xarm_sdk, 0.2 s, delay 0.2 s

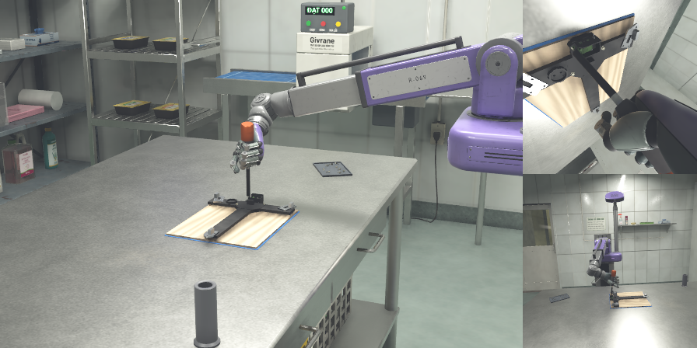R 713 125 140, 52 82 -22, -79 37 -50, 0, tips 36 65 102, 19 31 74, 5 28 74, -8 25 70, -21 27 69. Base. Camera -70 1789 652, 37 -89 -28, -92 -38 -1
arm.set_servo_cartesian([712.6, 125.2, 140.3, -113.7, 57.1, -52.6])
arm.set_gripper_position(0)
arm.move_thumb(36.0, 65.0, 101.8)
arm.move_index(19.2, 31.3, 73.5)
arm.move_middle(5.5, 28.5, 73.8)
arm.move_ring(-8.3, 25.5, 70.1)
arm.move_little(-20.9, 27.0, 69.2)
base.move(0.0, 0.0, 0.0)

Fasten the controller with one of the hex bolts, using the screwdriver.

arm.set_servo_cartesian([719.2, 106.3, 145.5, -108.0, 65.6, -47.9])
arm.move_thumb(34.2, 68.3, 99.9)
arm.move_index(19.2, 31.3, 70.5)
arm.move_middle(5.5, 28.1, 72.7)
arm.move_ring(-8.5, 28.5, 54.1)
arm.move_little(-17.9, 29.1, 47.3)
base.move(-0.1, 0.0, 0.0)
